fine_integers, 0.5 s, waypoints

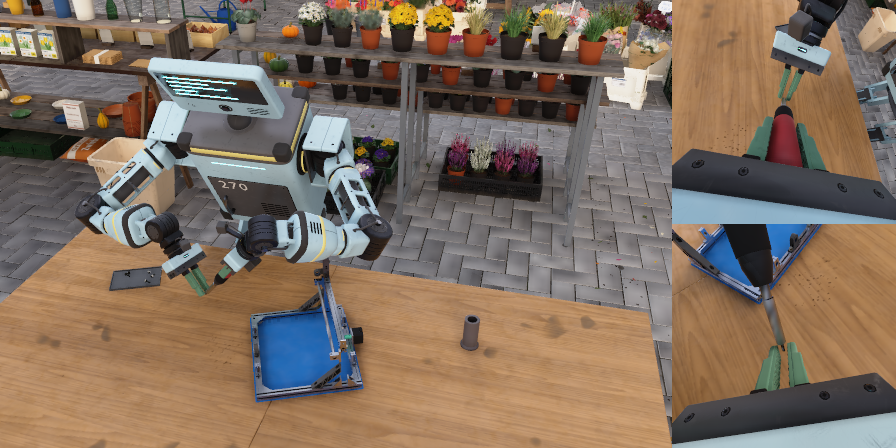R 452 -9 69, 20 59 -78, 94 -33 -1, 12. L 489 98 187, -21 -61 -76, -96 26 6, 31. Base. Camera 1747 778 1190, -81 -25 -53, -28 96 -2
45179,-939,6899,-21592,-15221,-7583,1163,48910,9792,18740,15492,-19677,4937,3125,0,0,0

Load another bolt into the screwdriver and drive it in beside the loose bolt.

43054,-7550,8259,-24926,-9673,-4907,1663,57957,17330,21977,19536,-19647,2356,0,2,0,0
